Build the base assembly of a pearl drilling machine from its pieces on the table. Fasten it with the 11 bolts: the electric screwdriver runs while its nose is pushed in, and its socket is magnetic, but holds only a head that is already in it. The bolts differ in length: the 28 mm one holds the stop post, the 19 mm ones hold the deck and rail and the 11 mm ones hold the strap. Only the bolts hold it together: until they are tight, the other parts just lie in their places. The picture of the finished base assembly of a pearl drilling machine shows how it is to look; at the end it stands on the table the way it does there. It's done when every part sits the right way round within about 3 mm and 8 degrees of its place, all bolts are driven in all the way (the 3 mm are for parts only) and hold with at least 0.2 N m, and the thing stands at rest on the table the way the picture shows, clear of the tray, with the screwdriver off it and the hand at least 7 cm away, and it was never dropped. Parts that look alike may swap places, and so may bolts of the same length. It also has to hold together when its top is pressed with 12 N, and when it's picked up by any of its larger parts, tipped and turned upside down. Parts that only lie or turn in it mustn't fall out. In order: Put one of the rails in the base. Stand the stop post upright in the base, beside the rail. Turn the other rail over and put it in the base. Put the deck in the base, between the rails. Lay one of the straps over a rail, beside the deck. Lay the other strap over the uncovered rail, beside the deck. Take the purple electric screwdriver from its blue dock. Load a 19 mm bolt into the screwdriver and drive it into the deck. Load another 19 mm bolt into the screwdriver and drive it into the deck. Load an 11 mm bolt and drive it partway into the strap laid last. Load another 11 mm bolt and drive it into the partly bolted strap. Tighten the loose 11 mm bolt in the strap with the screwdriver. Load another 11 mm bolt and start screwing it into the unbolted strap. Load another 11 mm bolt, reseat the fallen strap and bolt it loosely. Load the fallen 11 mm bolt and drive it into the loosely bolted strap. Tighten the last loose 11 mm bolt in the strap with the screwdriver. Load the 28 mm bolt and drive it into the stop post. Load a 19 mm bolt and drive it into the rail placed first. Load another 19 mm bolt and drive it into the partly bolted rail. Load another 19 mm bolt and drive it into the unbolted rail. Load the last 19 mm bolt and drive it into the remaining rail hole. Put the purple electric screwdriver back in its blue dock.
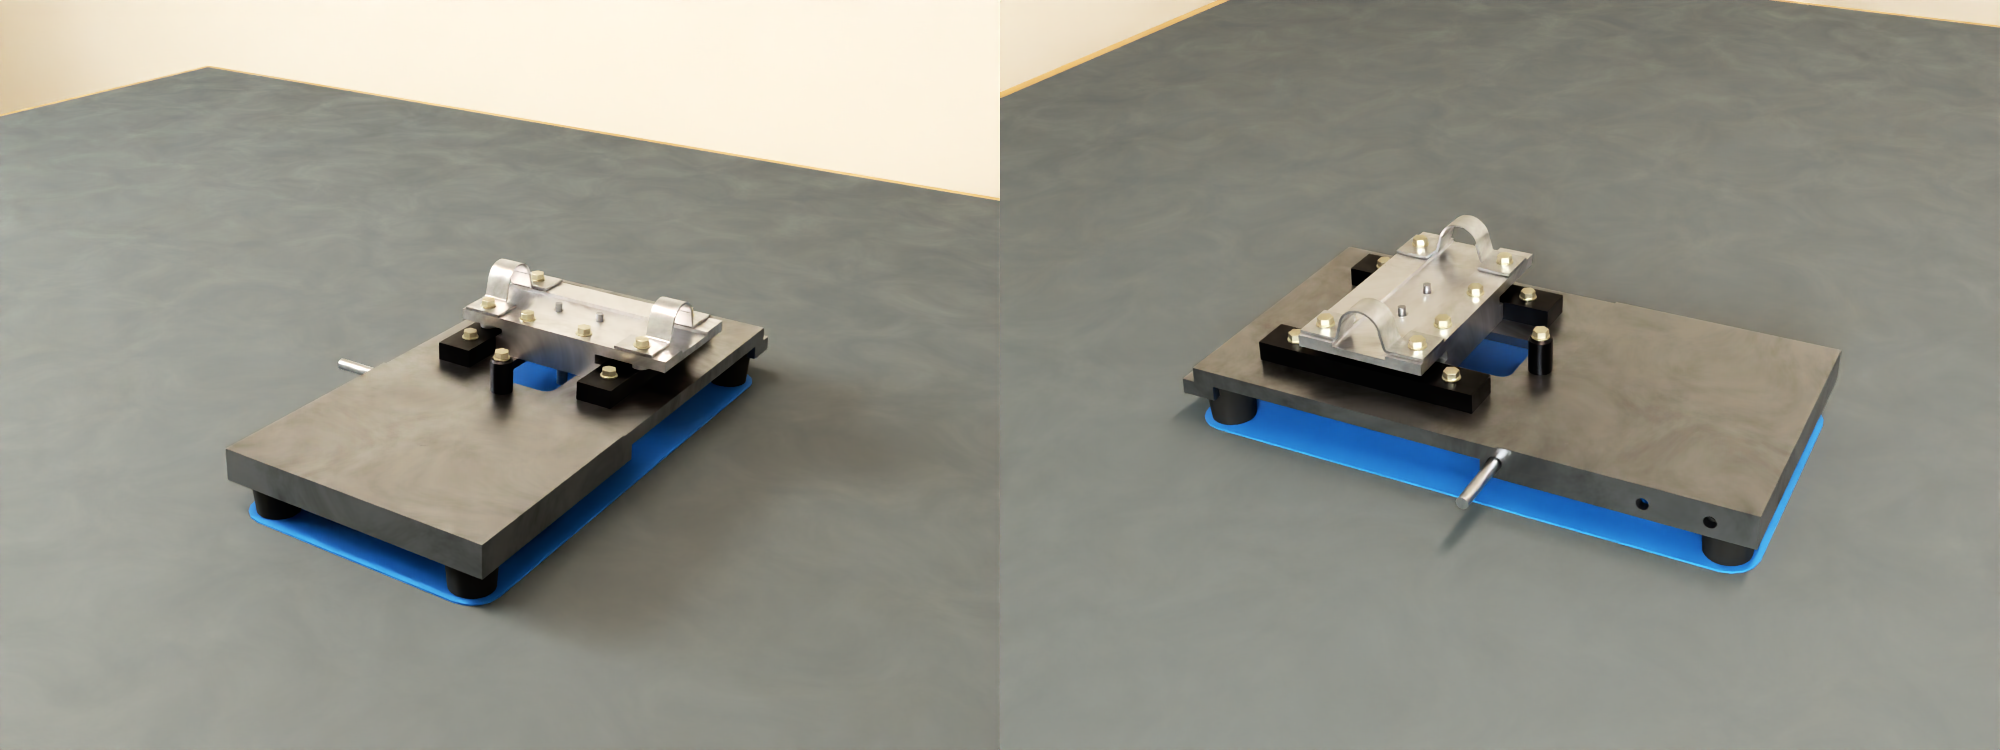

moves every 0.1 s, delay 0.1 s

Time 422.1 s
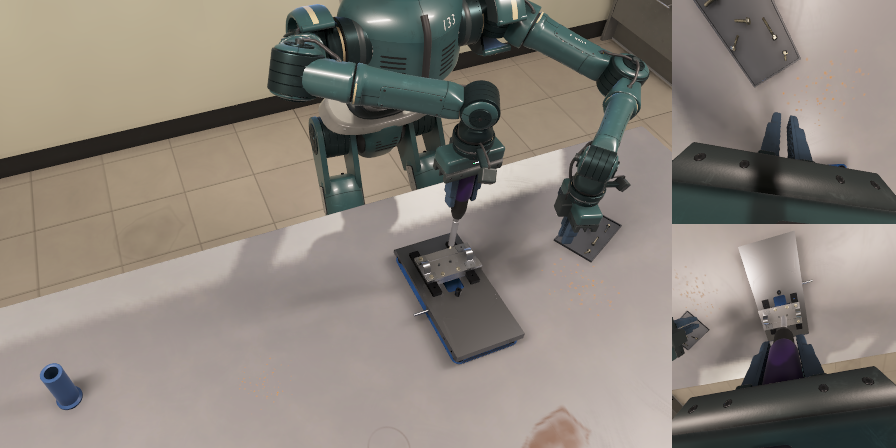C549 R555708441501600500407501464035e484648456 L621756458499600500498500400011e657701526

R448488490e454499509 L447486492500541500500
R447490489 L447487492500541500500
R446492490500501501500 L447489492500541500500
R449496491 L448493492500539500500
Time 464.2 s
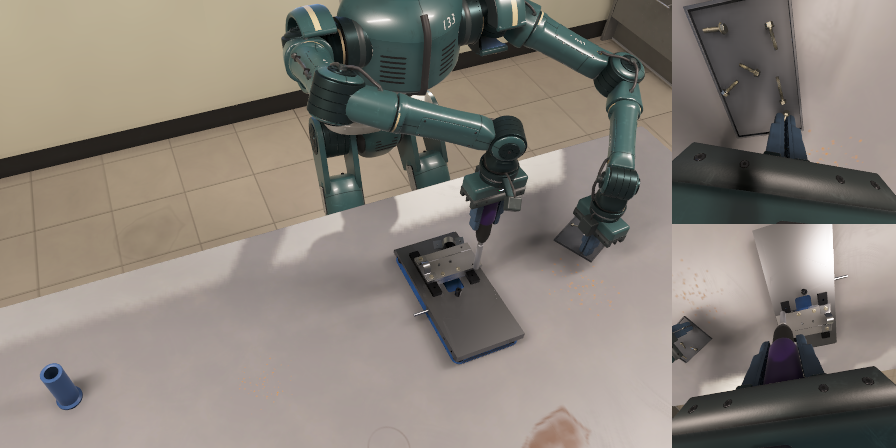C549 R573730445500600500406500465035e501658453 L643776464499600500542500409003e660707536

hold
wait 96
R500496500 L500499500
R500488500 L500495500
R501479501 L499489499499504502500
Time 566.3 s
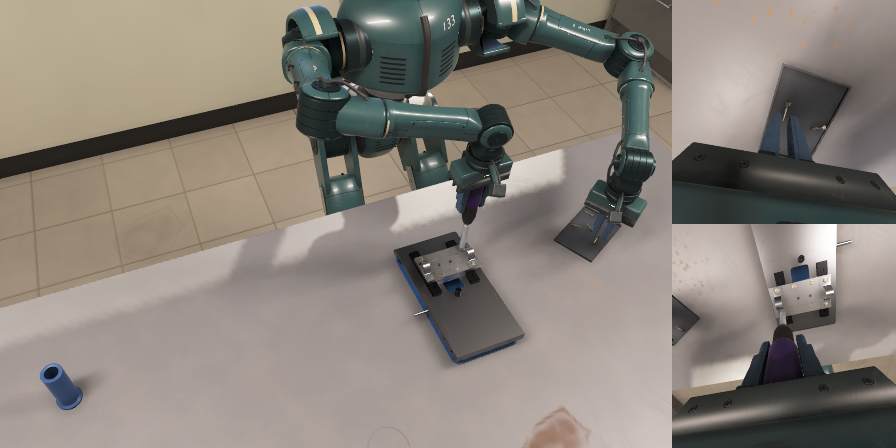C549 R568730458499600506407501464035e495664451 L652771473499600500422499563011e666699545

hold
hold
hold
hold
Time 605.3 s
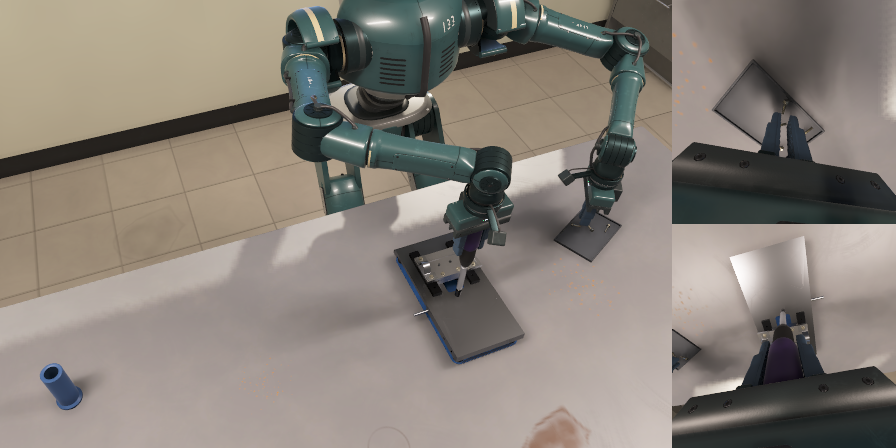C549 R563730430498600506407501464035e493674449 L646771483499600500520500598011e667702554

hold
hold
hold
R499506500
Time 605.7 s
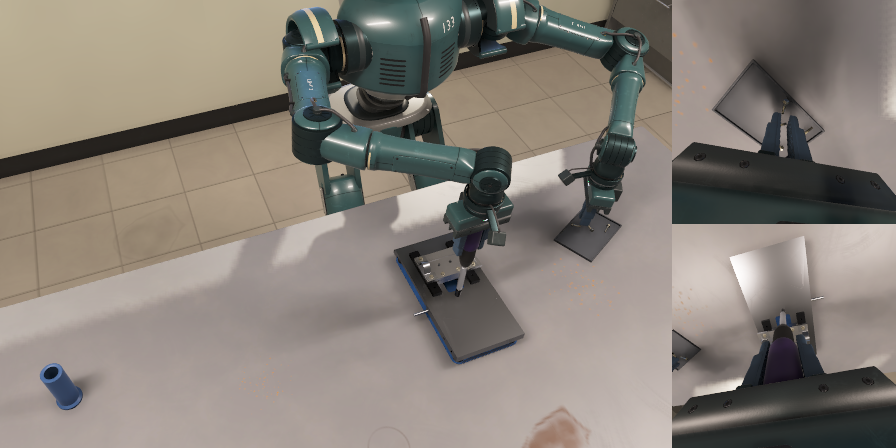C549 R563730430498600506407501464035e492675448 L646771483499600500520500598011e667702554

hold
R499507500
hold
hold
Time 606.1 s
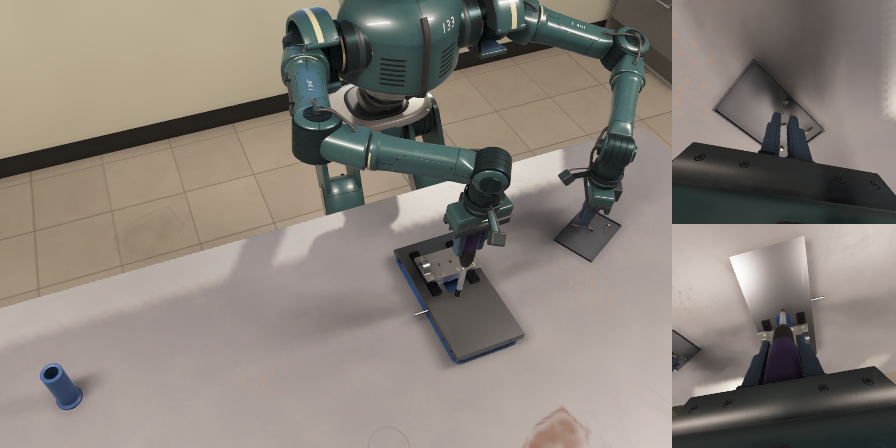C549 R563731430498600506407501464035e492675448 L646771483499600500520500598011e667702554

hold
hold
hold
hold
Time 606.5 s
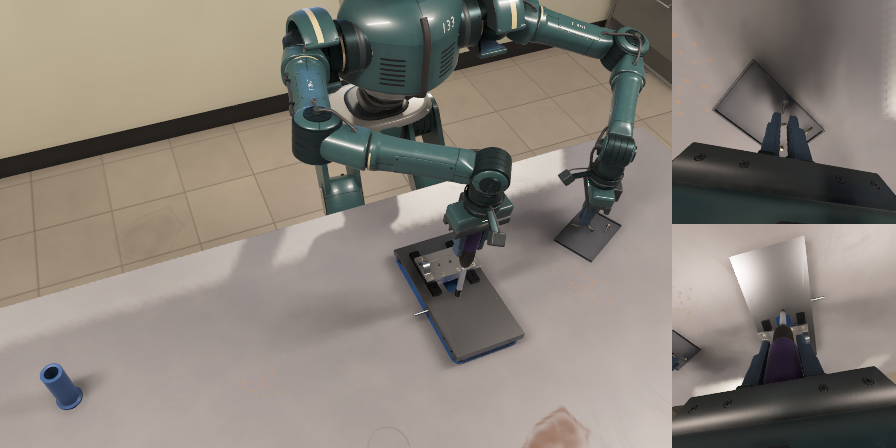C549 R563731430498600506407501464035e492675448 L646771483499600500520500598011e667702554

hold
R499506501
R499507501
hold
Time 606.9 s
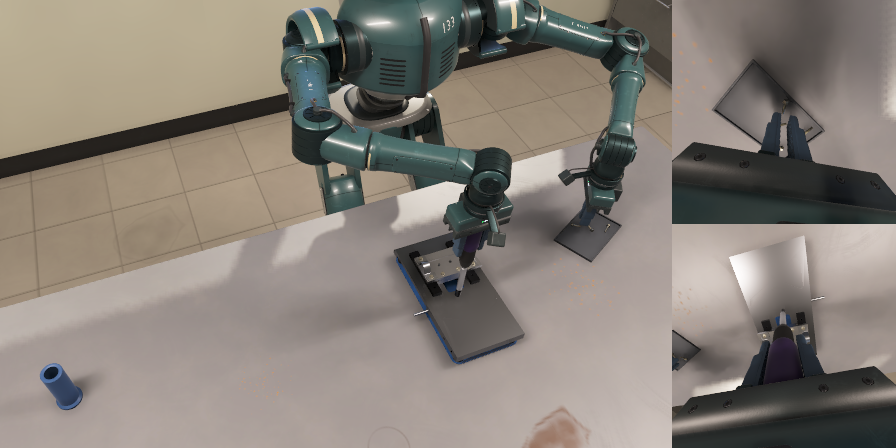C549 R563731430498600506407501464035e492675448 L646771483499600500520500598011e667702554

R499506500
hold
R499507500
hold
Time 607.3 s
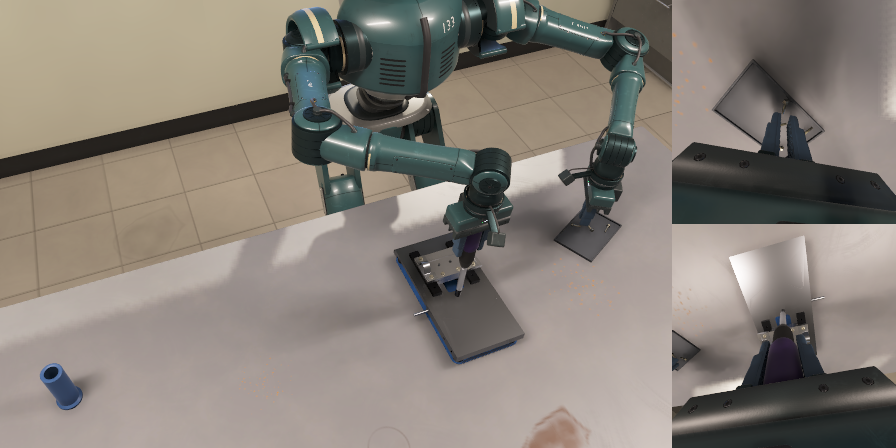C549 R563731430499600506407501464035e492675448 L646771483499600500520500598011e667702554

hold
hold
hold
hold
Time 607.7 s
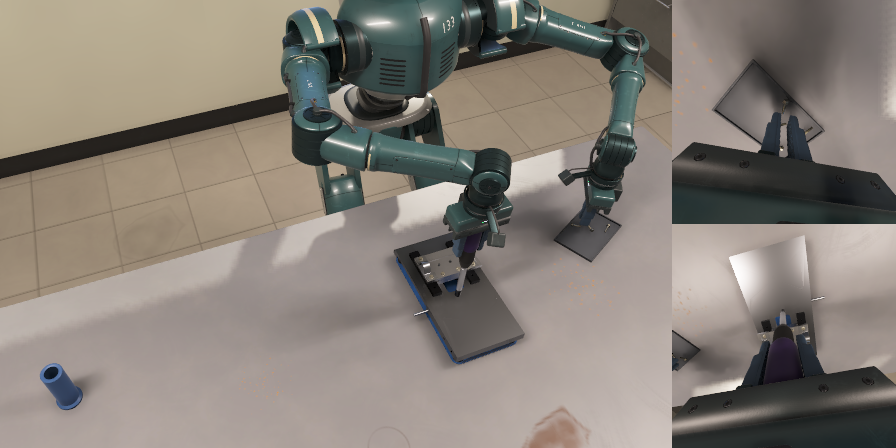C549 R563731430499600506407501464035e492675448 L646771483499600500520500598011e667702554

hold
hold
R499507500
hold
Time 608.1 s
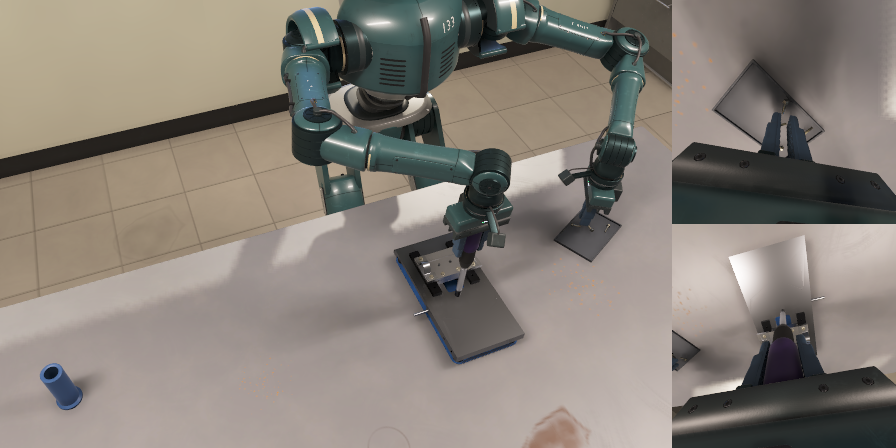C549 R563731430499600506407501464035e492675448 L646771483499600500520500598011e667702554

hold
hold
hold
hold
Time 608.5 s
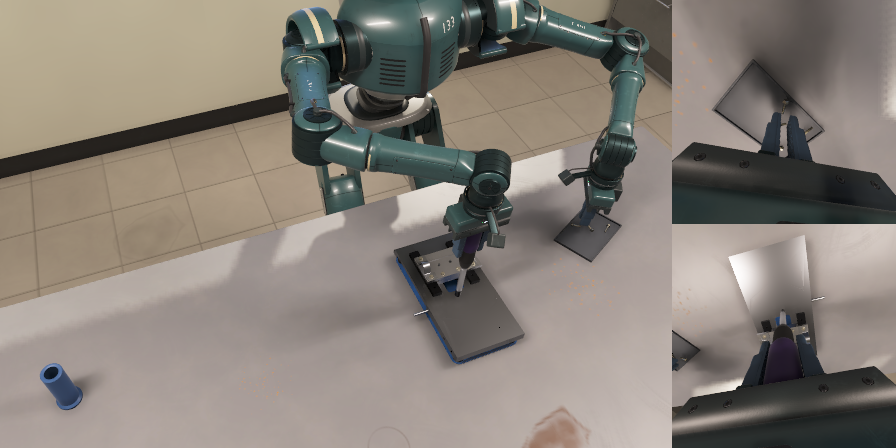C549 R563732430499600506407501464035e492676448 L646771483499600500520500598011e667702554

L498502500500501500500
L496503500500502500500
R499507501 L495503500500502500500
L496504499500502500500
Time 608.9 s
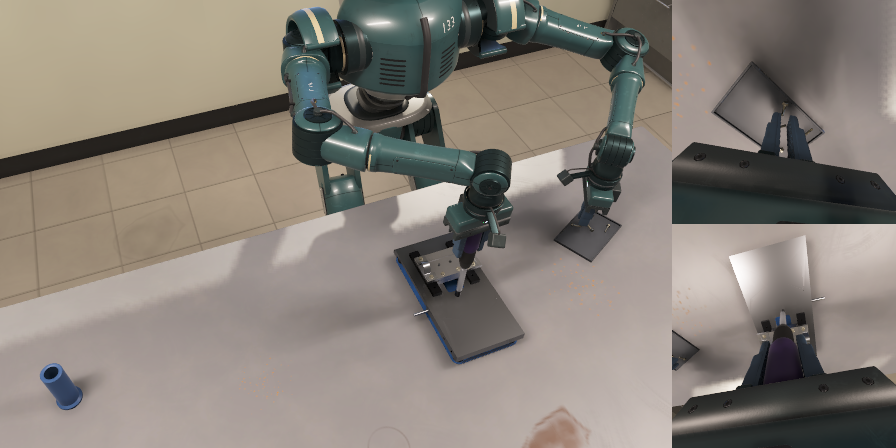C549 R563732430498600506407501464035e493676448 L645771484499600500521500598011e667702554

L498505499
L500506500
L500506500
L500506500
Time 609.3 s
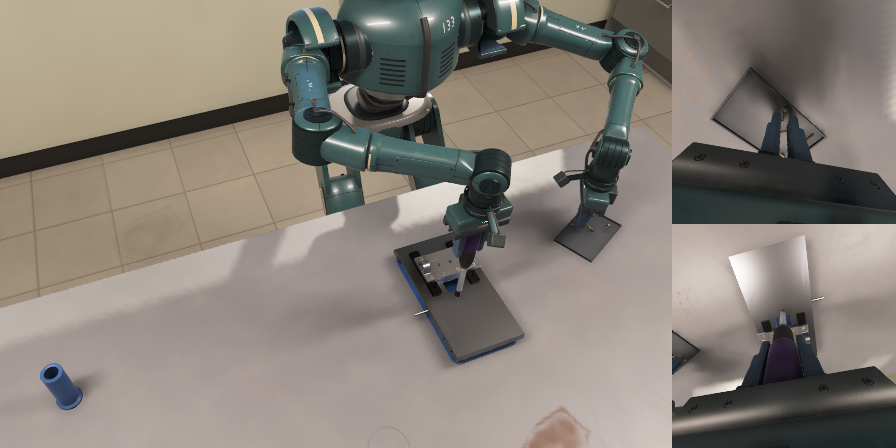C549 R563732430498600506407501464035e492676448 L644773484499600500523500597011e667703554

L500505499
L500505499
L500505499
L500504500
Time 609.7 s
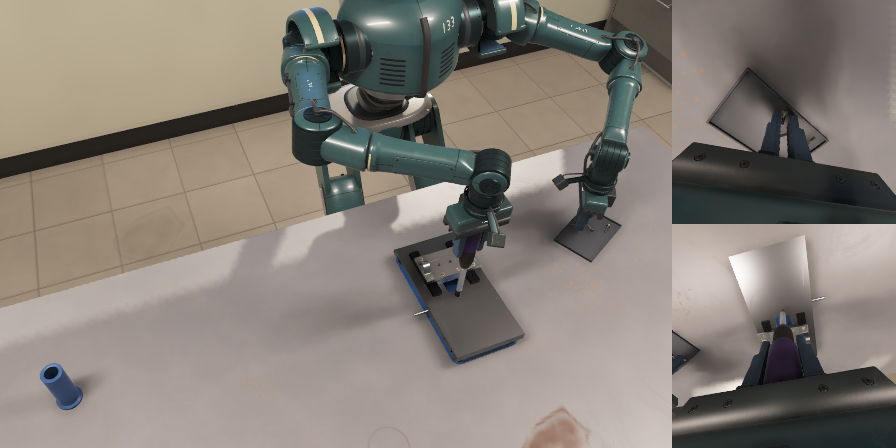C549 R563732430498600506407501464035e492676448 L644775483499600500523500597011e667704553

L500500500
R499507500
hold
hold
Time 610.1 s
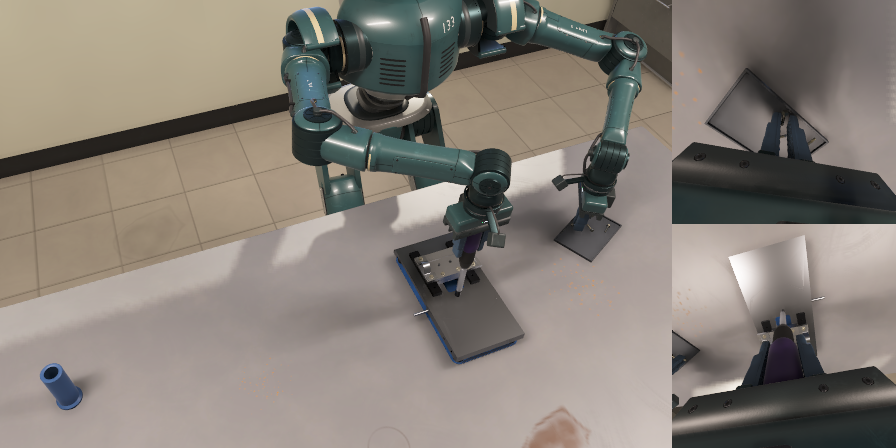C549 R563732430498600506407501464035e492676448 L644776484499600500523500597011e667704553

hold
hold
L500501499500500500489
hold
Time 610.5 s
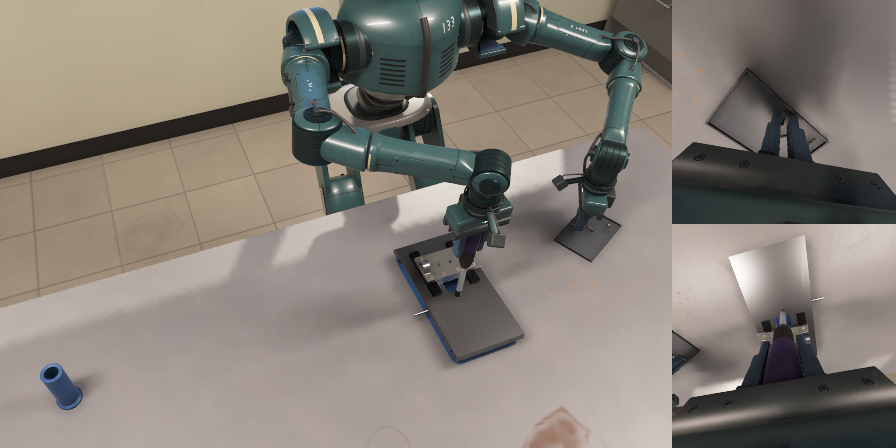C549 R563732430498600506407501464035e492676448 L644776484499600500523500597011e667704553

hold
L501501500
hold
hold
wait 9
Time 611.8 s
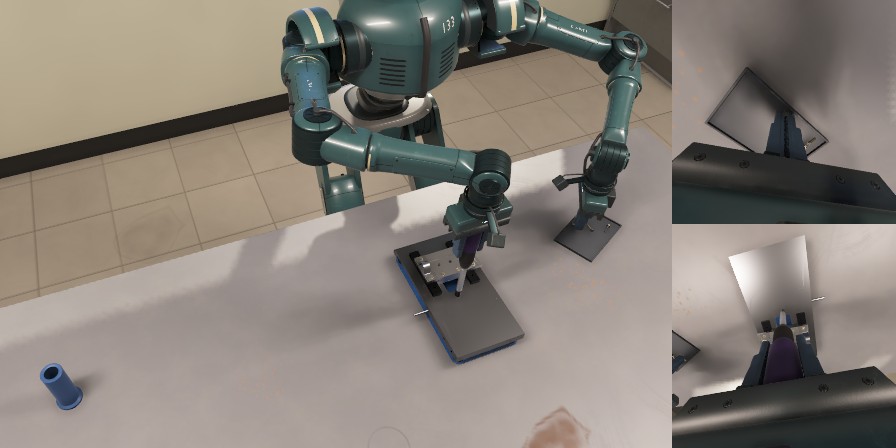C549 R563732430499600506407501464035e492676448 L644776484499600500523500597003e667704553

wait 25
R499503500 L500498499
R499496500 L500494500
R501486501 L496488499499499503500
R503477505 L490483497497497508500
R509466512 L481478493494493516500
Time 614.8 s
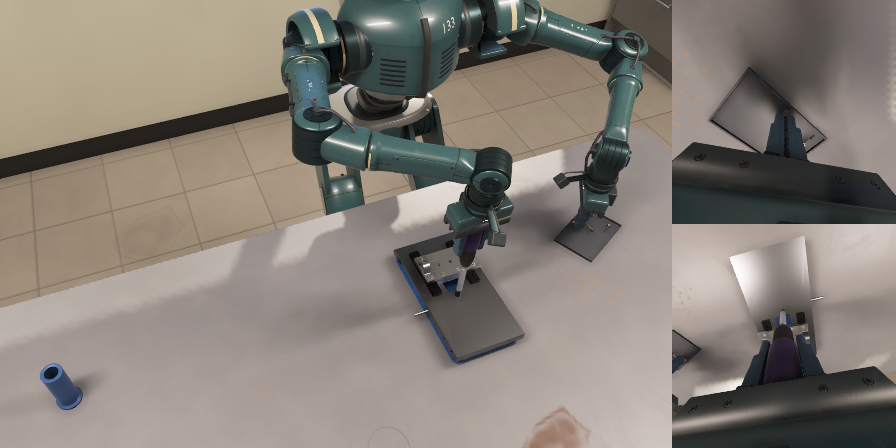C549 R563730430498600506407501464035e493675449 L643773483497600499522501598003e667703554

R517463519 L470475488492489525500
R521464524 L459474484492487532500
R522467528 L452474482492485537500
R523470531 L449476480493485540500
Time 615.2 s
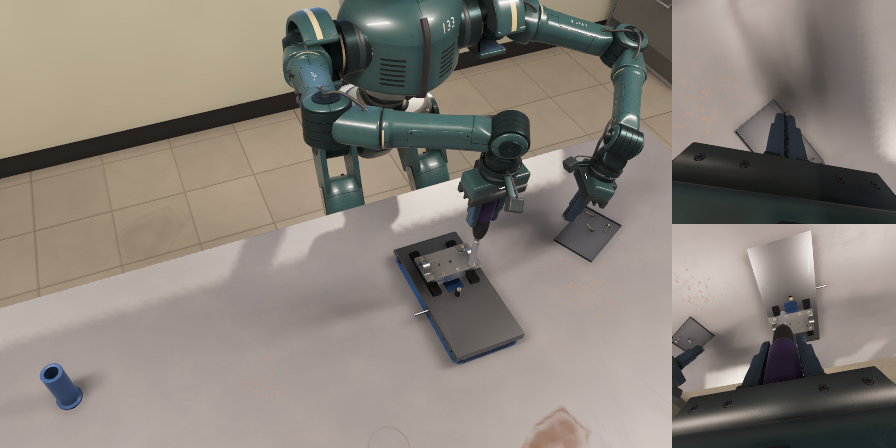C549 R569714438498600507407500464035e498667451 L631763479465593487505516599003e668702558

R524472533 L449478479494487542500
R523478531 L450479479496489542500
R521485528 L451479480497490541500
R518493524 L455481481498492537500
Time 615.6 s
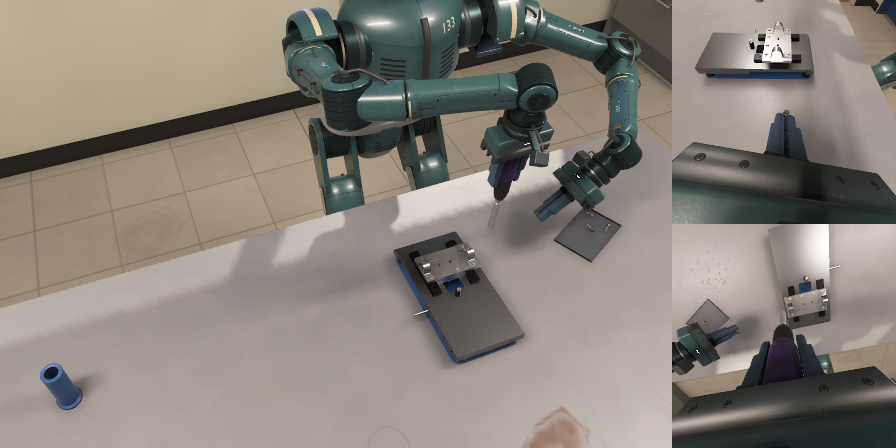C549 R579703451498600506407500464035e507661455 L609752470423556470474516595003e666709559

R514500518 L461484484499495531500
R509505511 L467488487499497523500e485526489
R503508505 L472493489500499515500
R500507502 L478497492500500508500
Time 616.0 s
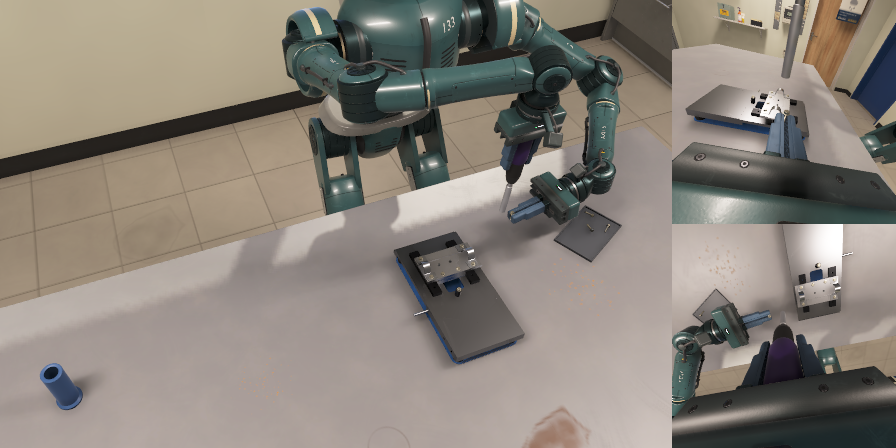C549 R586702459498600507407500464035e513660457 L592745463409516462462502592003e659723556

L484500494
L490500496
hold
hold
